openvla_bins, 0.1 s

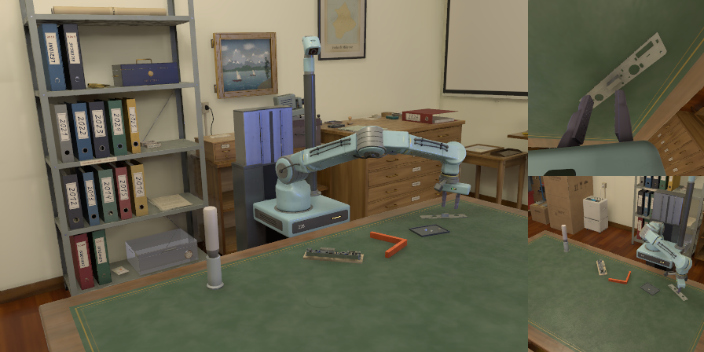R 696 106 1766, -2 96 28, -86 -16 48, 33. Base. Camera 608, -4 -97 -24

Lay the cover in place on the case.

126 129 128 127 107 119 118 128 128 128
